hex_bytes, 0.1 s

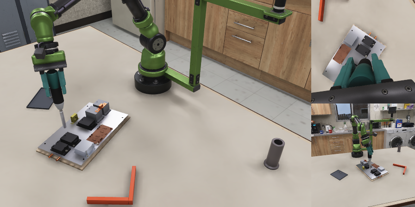R -319 541 808, 10 94 -33, -96 0 -30, 38. Camera 757, 0 59 81, 100 0 0

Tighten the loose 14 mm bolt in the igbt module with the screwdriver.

7F980083F800800800FFF
